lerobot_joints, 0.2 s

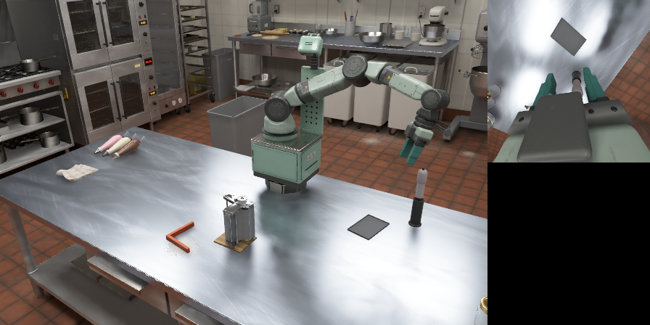R joints -106 58 -42 57 20 86 127, 64 548 293, 21 -23 -95, -80 -60 -3, 55. Camera 1507 891 947, -72 -54 -43, -59 81 -4
{"j1.pos": -106.3, "j2.pos": 57.9, "j3.pos": -42.3, "j4.pos": 56.7, "j5.pos": 19.9, "j6.pos": 85.9, "j7.pos": 127.1, "grip.pos": 59}

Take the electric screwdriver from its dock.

{"j1.pos": -104.9, "j2.pos": 58.5, "j3.pos": -38.6, "j4.pos": 53.0, "j5.pos": 24.3, "j6.pos": 82.3, "j7.pos": 126.5, "grip.pos": 59}
